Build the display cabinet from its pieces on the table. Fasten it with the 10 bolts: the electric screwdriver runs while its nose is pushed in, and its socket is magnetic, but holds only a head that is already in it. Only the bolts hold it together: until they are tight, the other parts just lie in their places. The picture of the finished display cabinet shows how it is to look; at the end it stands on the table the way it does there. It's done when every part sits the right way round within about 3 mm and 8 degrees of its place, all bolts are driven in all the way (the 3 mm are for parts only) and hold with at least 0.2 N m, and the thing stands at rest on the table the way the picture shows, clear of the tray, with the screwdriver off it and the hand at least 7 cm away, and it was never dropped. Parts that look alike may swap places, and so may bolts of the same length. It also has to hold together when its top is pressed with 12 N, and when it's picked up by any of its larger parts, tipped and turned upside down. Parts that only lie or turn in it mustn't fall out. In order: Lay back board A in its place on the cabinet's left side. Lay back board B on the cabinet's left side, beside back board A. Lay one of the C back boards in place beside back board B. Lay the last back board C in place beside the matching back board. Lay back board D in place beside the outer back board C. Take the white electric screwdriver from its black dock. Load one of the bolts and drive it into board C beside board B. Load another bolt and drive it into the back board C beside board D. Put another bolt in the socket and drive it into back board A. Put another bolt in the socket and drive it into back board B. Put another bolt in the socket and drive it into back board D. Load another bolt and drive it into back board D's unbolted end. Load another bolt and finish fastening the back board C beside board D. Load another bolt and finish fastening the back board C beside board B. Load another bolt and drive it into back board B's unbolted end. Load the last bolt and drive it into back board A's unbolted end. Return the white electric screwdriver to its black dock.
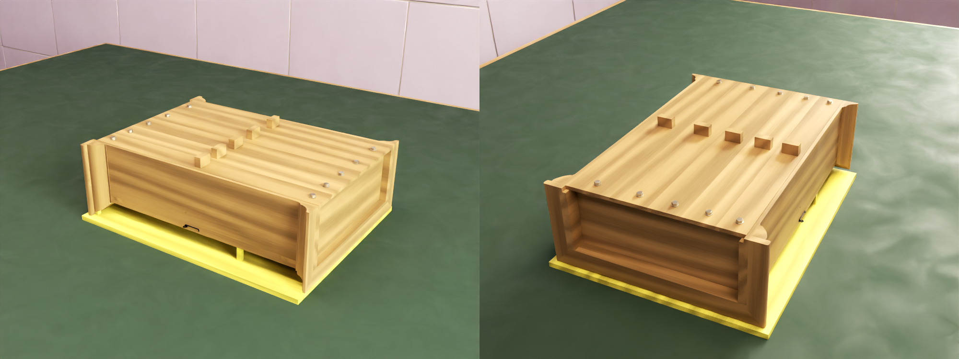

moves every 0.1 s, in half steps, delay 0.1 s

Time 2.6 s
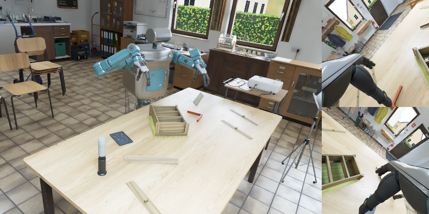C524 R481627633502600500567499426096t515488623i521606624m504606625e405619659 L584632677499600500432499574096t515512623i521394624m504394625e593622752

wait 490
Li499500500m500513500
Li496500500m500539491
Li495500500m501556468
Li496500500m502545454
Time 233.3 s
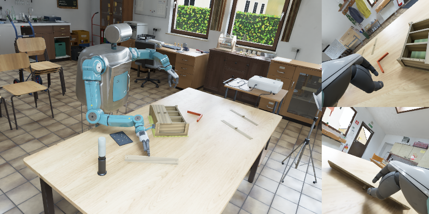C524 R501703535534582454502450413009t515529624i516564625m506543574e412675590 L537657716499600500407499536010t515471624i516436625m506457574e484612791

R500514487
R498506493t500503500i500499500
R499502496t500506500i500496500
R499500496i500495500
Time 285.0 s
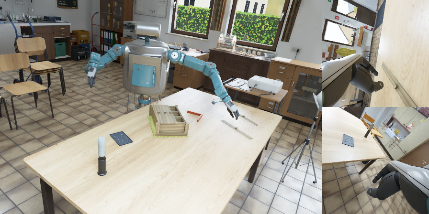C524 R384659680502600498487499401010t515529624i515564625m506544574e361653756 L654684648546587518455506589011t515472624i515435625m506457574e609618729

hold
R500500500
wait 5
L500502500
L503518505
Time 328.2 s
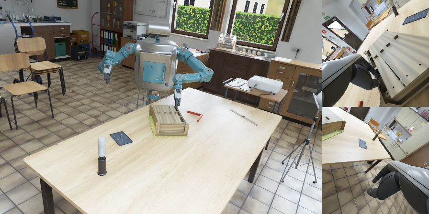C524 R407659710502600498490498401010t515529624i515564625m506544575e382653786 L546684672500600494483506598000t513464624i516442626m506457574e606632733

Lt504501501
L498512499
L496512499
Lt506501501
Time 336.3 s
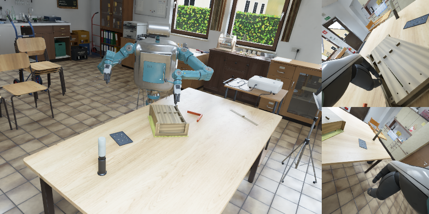C524 R407659710502600498490499401010t515529624i515564625m506544575e382653786 L543674671500600494483506598000t515464624i516443625m506457574e606628730

L515528505
L506526502
L502516501
L500506500
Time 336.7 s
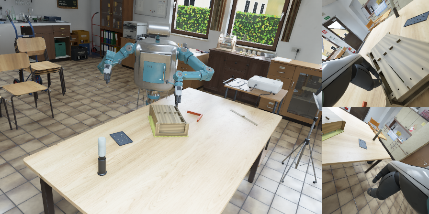C524 R407659710502600498490499401010t515529624i515564625m506544575e382653786 L546679672500600494483506598000t515464624i516443625m506457574e607629732

hold
hold
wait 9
L500502500
L501512498
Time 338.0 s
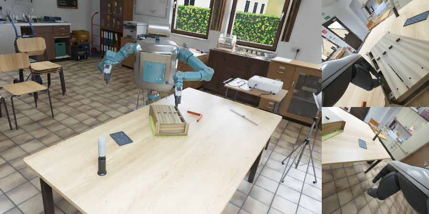C524 R407659710502600498490499401010t515529624i515564625m506544575e382653786 L546679672500600494483506598000t515464624i516443625m506457574e607630732

L501522498
L502522501
L501520503
L502516501
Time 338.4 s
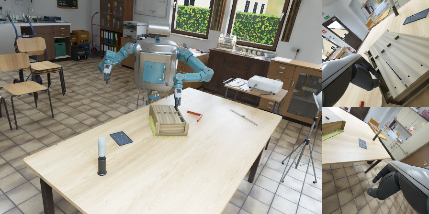C524 R407659710502600498490499401010t515529624i515564625m506544575e382653786 L546683672500600494483506598000t515464624i516443625m506457574e607631733

L500512500
L500512500t500500501
hold
L501512498
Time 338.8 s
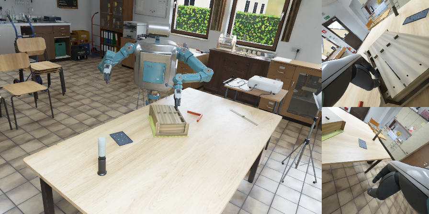C524 R407659710502600498490498401010t515529624i515564625m506544575e382653786 L546684672500600494483506598000t514463624i516443625m506457574e606632733

L500512500
L500512500
L498512499t503500501
L498514499
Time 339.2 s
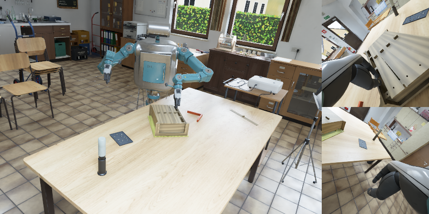C524 R407659710502600498490498401010t515529624i515564625m506544575e382653786 L545684672500600494483506598000t513463624i516443625m506457574e606632733

L498512499t504501500
L496510499
Lt500500499
L496500501t499500500
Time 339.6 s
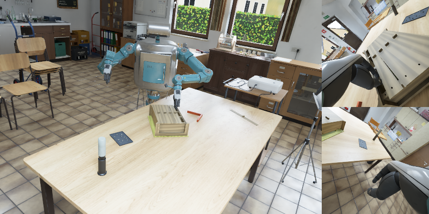C524 R407659710502600498490499401010t515529624i515564625m506544575e382653786 L545685671501600494483506598000t516464624i516443625m506457574e605633732

Lt499500500i500499501
L496500499
L494498500
hold
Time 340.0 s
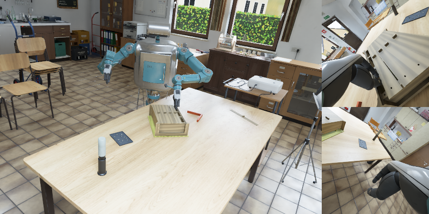C524 R407659710502600498490498401010t515529624i515564625m506544575e382653786 L545685671501600494483506598000t514464624i516442626m506457574e605633732

Li500501500
L498496499t501500500
L499492502
L498480499i500501499
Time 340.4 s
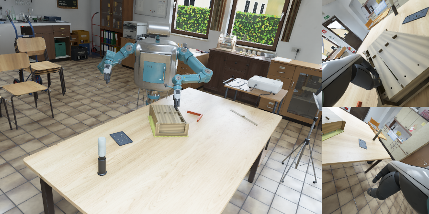C524 R407659710502600498490499401010t515529624i515564625m506544575e382653786 L545684672500600494483506598000t515464624i516442626m506457574e605632732

L498468499t501500500e504480493
L496462499
L496466499i500499500
L496478501
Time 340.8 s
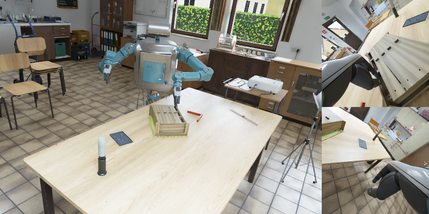C524 R407659710502600498490499401010t515529624i515564625m506544575e382653786 L544677671500600494483506598000t515464624i516443625m506457574e606629731

hold
hold
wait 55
L502492501
L502478501
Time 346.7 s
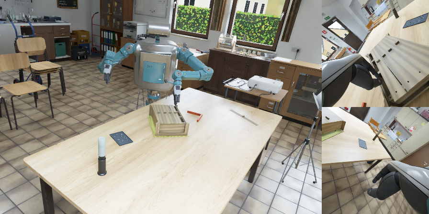C524 R407659710502600498490499401010t515529624i515564625m506544575e382653786 L544676672500600494483506598000t515464624i516443625m506457574e606628731

L506480500
L515504501
L516522503
L510528503
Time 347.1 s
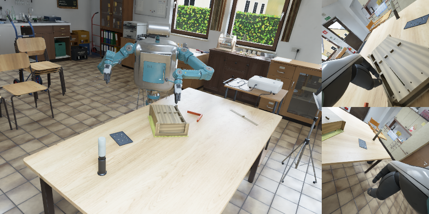C524 R407659710502600498490499401010t515529624i515564625m506544575e382653786 L546675672500600494483506598000t515464624i516443625m506457574e607628732

L502522501
hold
hold
hold
